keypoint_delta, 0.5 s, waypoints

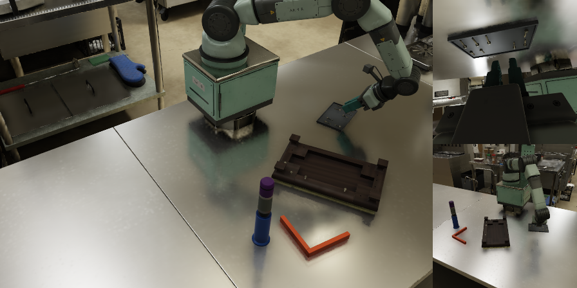R 459 815 1150, -55 73 40, -59 0 -81, 16. Camera 882, 0 65 76, 100 0 0

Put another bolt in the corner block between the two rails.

R528539544474468514475468513
